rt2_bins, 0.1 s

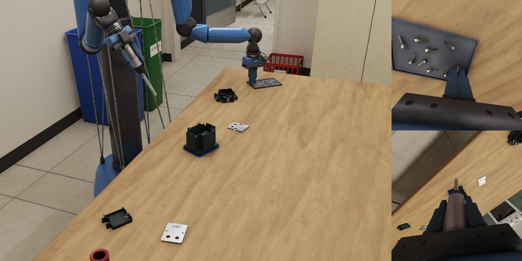R 411 -199 275, 41 33 -85, -11 94 31, 37. L 330 486 15, 1 1 -100, -29 -96 -1, 3. Base. Camera 1672 -908 737, -70 54 -46, 62 79 -2

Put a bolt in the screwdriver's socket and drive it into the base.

0 129 132 127 130 130 128 183 128 128 130 128 128 128 241 128 128 128
